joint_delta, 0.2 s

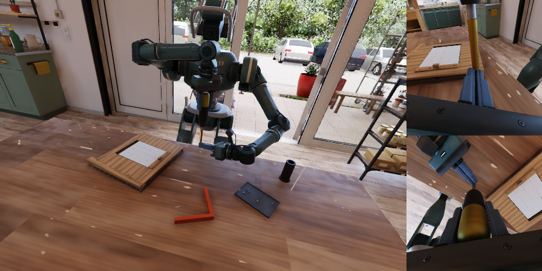R joints 106 4 -85 84 -75 99 36, 413 54 283, 0 -2 -100, 70 -71 1, 36. L joints 40 38 -53 82 -46 75 -110, 421 62 102, -30 -94 -17, -89 34 -30, 2. Torso joints 344. Base. Camera 1106 177 563, -85 -14 -51, -21 97 8

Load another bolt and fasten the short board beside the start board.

R500500501506501497505464 L501500499499503501506498
